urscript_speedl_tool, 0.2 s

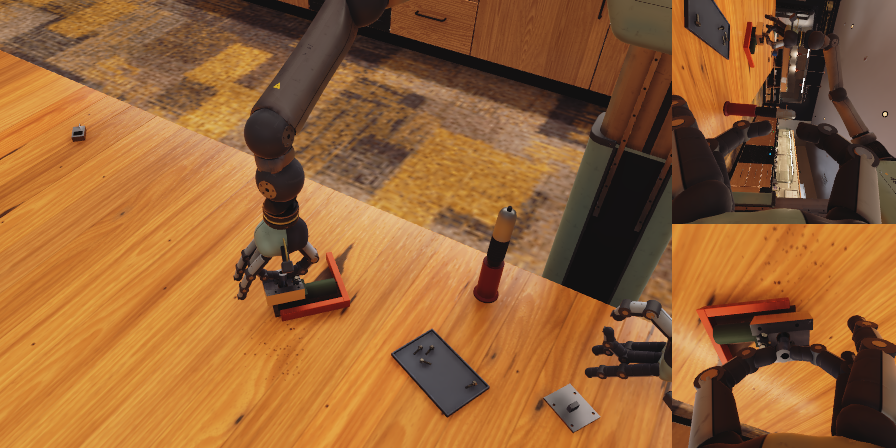R -96 842 752, -4 100 0, -97 -4 -25, 11, tips 0 -16 128, 23 77 145, 0 13 130, -23 78 145. L 415 749 580, -84 0 54, 0 -100 -1, 25, tips 0 22 129, 23 -102 129, 0 -21 131, -23 -99 132. Base. Camera 1679, 0 69 73, 100 0 0

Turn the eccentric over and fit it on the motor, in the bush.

speedl(in_tool([0.000, -0.002, 0.007, 0.00, 0.00, 0.00]), a=5) # right
rq_move(255) # right
set_thumb([0.000, 0.000, 0.000]) # right
set_index([0.000, 0.000, 0.000]) # right
set_middle([0.000, 0.000, 0.000]) # right
set_ring([0.000, 0.000, 0.000]) # right
speedl(in_tool([0.000, 0.000, 0.000, 0.00, 0.00, 0.00]), a=5) # left
rq_move(204) # left
set_thumb([0.000, 0.000, 0.000]) # left
set_index([0.000, 0.000, 0.000]) # left
set_middle([0.000, 0.000, 0.000]) # left
set_ring([0.000, 0.000, 0.000]) # left
set_base([0.000, 0.000, 0.00])
